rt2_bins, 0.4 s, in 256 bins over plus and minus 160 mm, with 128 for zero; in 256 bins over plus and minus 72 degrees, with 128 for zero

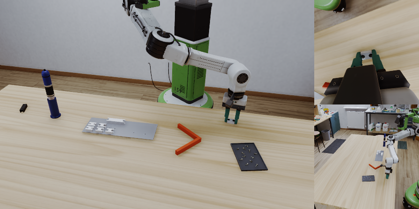R 268 592 15, 0 -1 -100, -49 87 0, 32. Base. Camera 1174 1132 721, -55 -64 -53, -76 66 0

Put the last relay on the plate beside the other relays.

0 128 128 131 128 128 128 199 128 128 128
